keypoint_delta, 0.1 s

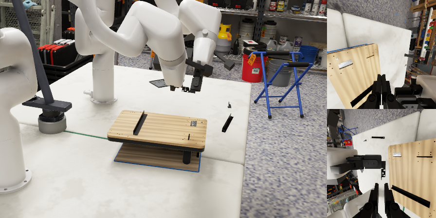R 62 339 990, 18 71 68, -18 71 -68, 11. L 126 362 1034, -18 71 -68, -19 -71 -68, 1. Camera 610, 2 40 91, 100 -5 0

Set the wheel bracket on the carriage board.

R501505504 L500500500501503503499497497
